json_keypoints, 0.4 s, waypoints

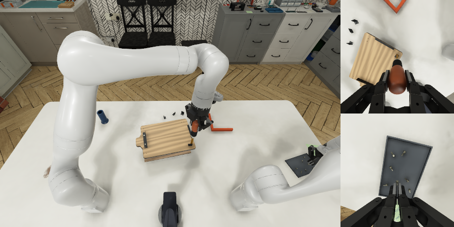R 224 -742 806, 0 0 -100, 88 47 0, 2. L 307 -119 1028, 0 1 -100, -75 -66 -1, 34. Camera -84 -1 1581, 63 -1 -77, -1 -100 0
{"right": {"points": [223.5, -741.8, 926.0, 214.0, -747.0, 806.0, 233.1, -736.7, 806.0]}, "left": {"points": [307.3, -119.3, 1147.7, 287.2, -136.3, 1027.5, 327.8, -100.8, 1027.8]}}

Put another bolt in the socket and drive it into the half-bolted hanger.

{"right": {"points": [223.6, -741.7, 926.0, 214.7, -746.6, 806.0, 232.3, -737.1, 806.0]}, "left": {"points": [307.7, -118.6, 1148.0, 299.8, -125.6, 1028.1, 315.1, -112.3, 1028.0]}}
